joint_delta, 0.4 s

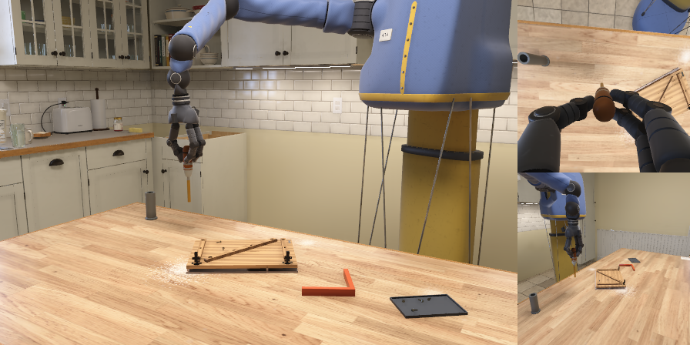R joints 100 34 -125 85 -64 14 26, 843 -297 277, -7 1 -100, -41 91 4, 18, tips 0 -25 175, 15 19 177, -15 13 176. Torso joints 925. Base. Camera 1505 1152 523, -54 -82 -19, -83 55 0

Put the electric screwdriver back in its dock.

R493550514456470502408485t500520492i500477490m500494498 T501 B500500500
